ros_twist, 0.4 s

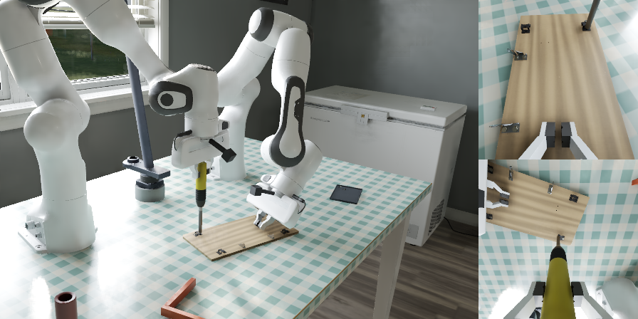R 311 -105 197, 2 1 -100, 0 -100 -1, 29. L 421 41 23, -22 -63 -74, -94 34 0, 7. Camera 1085 -1031 635, -55 78 -31, 81 59 5

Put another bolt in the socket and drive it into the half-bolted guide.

right_twist: {linear: {x: 0.000, y: 0.001, z: -0.013}, angular: {x: 0.00, y: 0.00, z: 0.00}}
right_gripper: {position: 0.000}
left_twist: {linear: {x: 0.000, y: 0.000, z: -0.004}, angular: {x: 0.00, y: 0.00, z: 0.00}}
left_gripper: {position: 0.017}
